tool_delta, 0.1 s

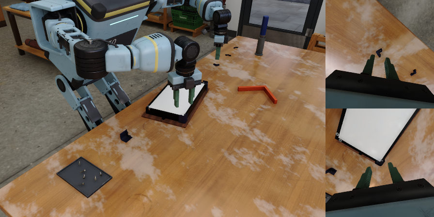R 76 549 885, 0 100 0, 93 0 37, 47. L 295 590 1422, 0 100 -1, 25 1 97, 29. Base. Camera 645, 0 55 84, 100 0 0

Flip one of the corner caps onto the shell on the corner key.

R500500500500500500500 L501499511500500501497
